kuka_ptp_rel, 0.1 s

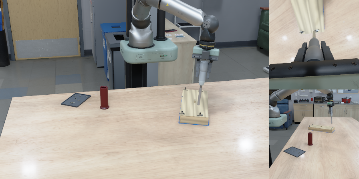R joints 13 59 55 72 -57 72 -112, 680 146 225, 11 -11 -99, 40 92 -6, 35. Torso joints 563. Base. Camera 2040 -420 771, -90 17 -39, 19 98 0

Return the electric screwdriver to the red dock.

PTP_REL {A1 2.16, A2 -1.05, A3 0.37, A4 1.97, A5 0.82, A6 0.03, A7 2.57}
GRIP(25.3)
SET_torso({t1 1.0})
